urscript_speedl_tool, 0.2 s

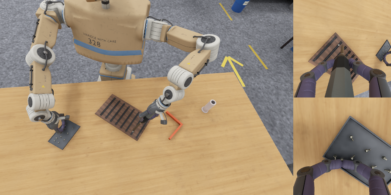R -371 871 276, 11 99 7, 12 6 -99, 0, tips 0 -7 130, 0 6 131. L 77 703 274, -39 91 -13, -86 -41 -28, 23, tips 0 19 145, 0 -21 146. Base. Camera 1637, 11 86 49, 99 -12 0

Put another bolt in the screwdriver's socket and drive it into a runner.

speedl(in_tool([0.001, -0.004, -0.036, 0.00, 0.00, 0.00]), a=5) # right
rq_move(255) # right
set_thumb([0.000, 0.000, 0.000]) # right
set_index([0.000, 0.000, 0.000]) # right
speedl(in_tool([0.000, 0.000, 0.000, 0.00, 0.00, 0.00]), a=5) # left
rq_move(239) # left
set_thumb([0.000, 0.000, 0.000]) # left
set_index([0.000, 0.000, 0.000]) # left
set_base([0.000, 0.000, 0.00])
